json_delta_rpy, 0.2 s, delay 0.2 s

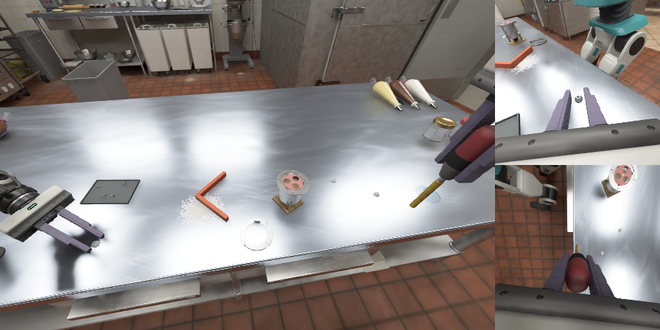R 384 -368 263, 0 0 -100, 100 2 0, 36. L 357 399 16, -31 -81 -50, -93 36 0, 27. Base. Head 0 45. Camera 151 0 500, 71 0 -71, 0 -100 0

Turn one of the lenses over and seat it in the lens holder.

{"right": {"grip": 0.20}, "left": {"grip": 0.18}}
